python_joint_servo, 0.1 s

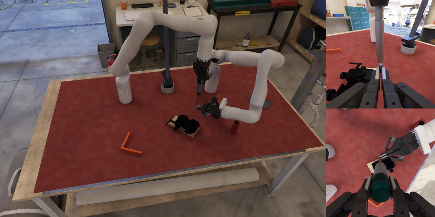R joints 48 33 -16 53 8 95 49, 362 114 359, -1 1 -100, 94 34 0, 34. L joints -20 64 -27 93 -30 82 145, 375 134 144, -62 -74 -25, -77 64 0, 3. Camera 1264 -256 1093, -69 12 -71, 17 98 0
right.servo_j([0.836, 0.580, -0.285, 0.922, 0.146, 1.657, 0.852])
right.gripper.move(0.034)
left.servo_j([-0.353, 1.110, -0.479, 1.615, -0.521, 1.436, 2.524])
left.gripper.move(0.003)

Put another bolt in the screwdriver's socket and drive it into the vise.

right.servo_j([0.836, 0.584, -0.285, 0.928, 0.147, 1.648, 0.851])
right.gripper.move(0.000)
left.gripper.move(0.000)
